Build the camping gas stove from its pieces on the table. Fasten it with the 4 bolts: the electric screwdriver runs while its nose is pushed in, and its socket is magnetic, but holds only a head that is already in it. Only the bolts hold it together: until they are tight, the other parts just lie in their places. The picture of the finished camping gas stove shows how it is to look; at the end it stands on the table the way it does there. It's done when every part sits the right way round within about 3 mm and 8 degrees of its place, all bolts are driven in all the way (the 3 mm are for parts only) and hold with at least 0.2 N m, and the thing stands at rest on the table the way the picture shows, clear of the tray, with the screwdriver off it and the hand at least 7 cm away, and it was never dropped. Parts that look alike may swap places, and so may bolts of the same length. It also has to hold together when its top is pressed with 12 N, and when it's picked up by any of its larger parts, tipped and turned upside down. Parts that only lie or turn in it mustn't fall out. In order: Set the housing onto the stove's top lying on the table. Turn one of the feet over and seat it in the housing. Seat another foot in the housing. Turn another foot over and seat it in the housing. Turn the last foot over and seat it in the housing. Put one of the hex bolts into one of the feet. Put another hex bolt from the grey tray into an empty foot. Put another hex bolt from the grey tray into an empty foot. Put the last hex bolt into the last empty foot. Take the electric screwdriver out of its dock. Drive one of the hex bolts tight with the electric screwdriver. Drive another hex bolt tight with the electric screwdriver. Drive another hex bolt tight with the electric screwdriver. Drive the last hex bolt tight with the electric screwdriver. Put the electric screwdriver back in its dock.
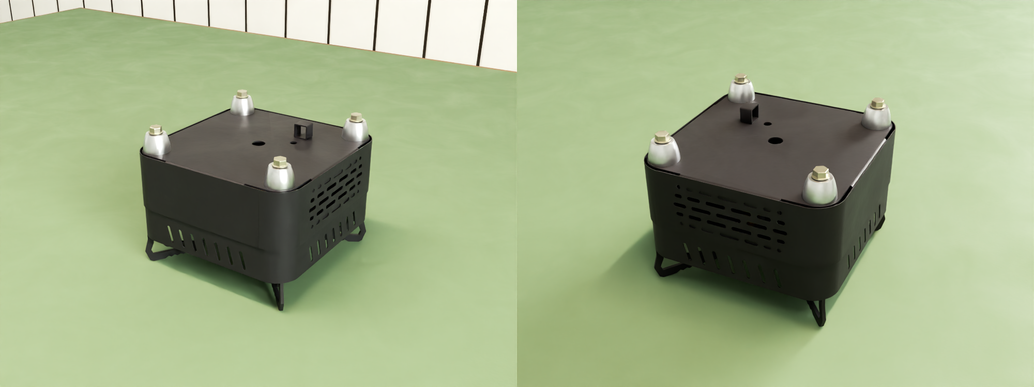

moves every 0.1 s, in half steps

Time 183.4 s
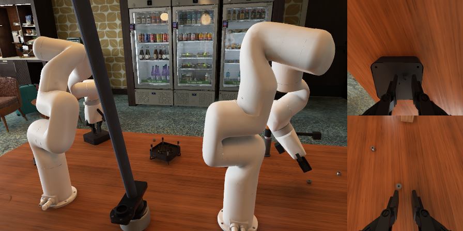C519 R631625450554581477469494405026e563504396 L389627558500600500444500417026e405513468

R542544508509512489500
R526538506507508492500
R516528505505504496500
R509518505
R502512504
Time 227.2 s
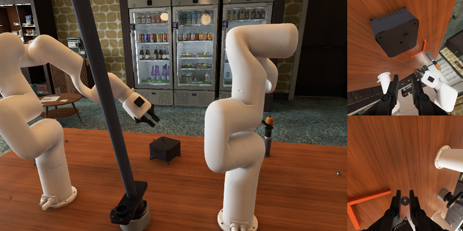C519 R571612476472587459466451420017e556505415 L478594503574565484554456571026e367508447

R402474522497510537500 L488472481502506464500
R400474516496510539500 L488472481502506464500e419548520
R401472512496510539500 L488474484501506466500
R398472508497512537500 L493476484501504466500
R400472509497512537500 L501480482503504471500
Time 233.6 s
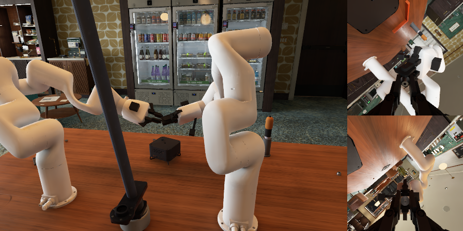C519 R491589491406521474505431428017e545508426 L485587493594526480533433566017e344531468

hold
hold
L500500500500500500490
hold
hold
hold
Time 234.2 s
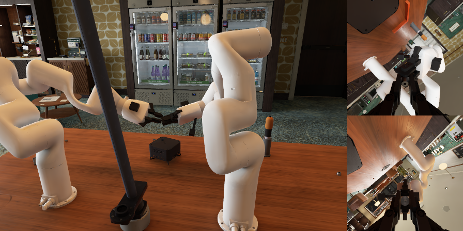C519 R491589491406521474505431428017e545508426 L485587493594526480533433566017e344531468

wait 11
R500500500500500500515
R500500500500500500509
hold
hold
hold
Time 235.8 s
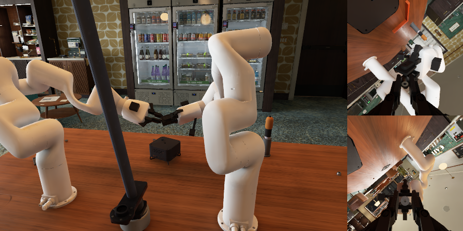C519 R491589491406521474505431428026e545508426 L485587493594526480533433566016e344531468

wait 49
R503500502 L497500501
R508500502 L492500502
R520502502501500498500 L486498504501500503500
R533504499 L483500506501500505500
R550508497501500494500 L482504508502500513500
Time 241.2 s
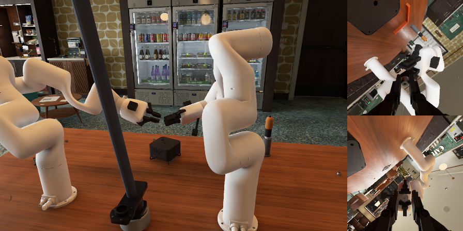C519 R495589491406522474504432427026e546508427 L482586494594528480534433566016e343528464

R566512494502500489500 L482510508505500519500
R583516493501500487500 L485514510506502526500
R589518490501500482500 L490522510505502531500
R596522486500500479500 L492524509508500535500
R599522486501500478500 L494526510508500537500
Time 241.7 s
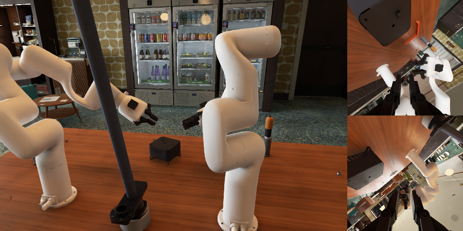C519 R518594489410535476494433426026e551507424 L478591497584552482550440563016e355515451

R596524482501500478500 L494526510508500537500
R597522485504500477500 L495526509508500537500
R600524484504500477500 L495526509508500537500
R599524486502500476500 L494524510507500536500
R597524485501502478500 L493522512507500536500
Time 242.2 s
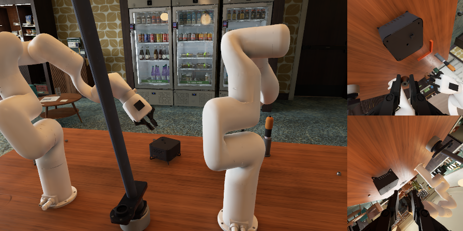C519 R544600485419554478479438425026e555506422 L477598499560579487569457559016e372506442

R599524486501502478500e503502506 L494522510508500537500
R600524487502502476500 L494524510508500537500
R598524487502500476500 L494524510508500537500
R603524486504500477500 L494524510508500537500
R599524486503500479500 L492524509508500537500
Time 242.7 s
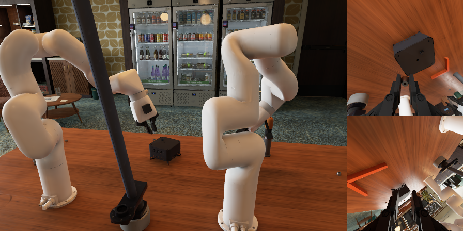C519 R572607481431570481465446423026e557507424 L475605502529595494580479557016e386504440

R599524486501502478500 L492524509508500535500
R600524487502502476500e500508523 L495526509507500532500
R599522486504502477500 L496530507506500526500
R598524487504502477500 L497534505504500521500
R600524487504504477500 L498534503502500513500
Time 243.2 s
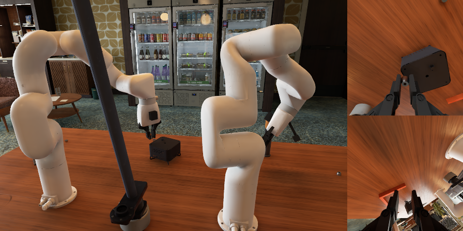C519 R600613477447583485453457423026e558509430 L473613504502600499583499556016e400504443

R598524487503504479500 L499530502501500505500
R600524484503504479500e510518534 L500526500
R599524486504502477500 L500520500
R601524485504502477500 L500510500
R599524486506502478500 L500504500
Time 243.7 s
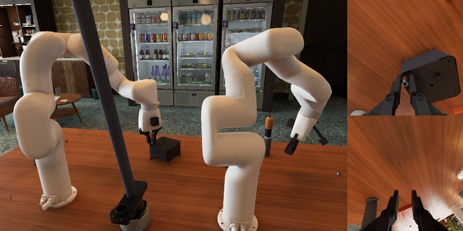C519 R627620473464593490443470423026e563514439 L473619505500600499583501556016e404505444

R601524485506504478500e521524531
R600522487504504477500
R600522487504504477500
R601522485507504476500
R600524484507504476500e532528521
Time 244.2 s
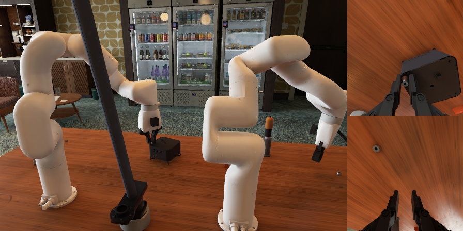C519 R655626468484599495436485424026e571521447 L473619505500600499583500556016e405505444

R589524490506502478500
R578528490506502482500
R567528488505504484500
R544532496504502489500
R527530502
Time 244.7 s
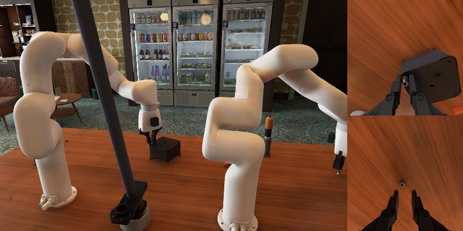C519 R675633466498600499433498425026e580529450 L473619505500600499583500556016e405505444

R513524498502500497500
R503518502
R501510503
R500506500
R500500500
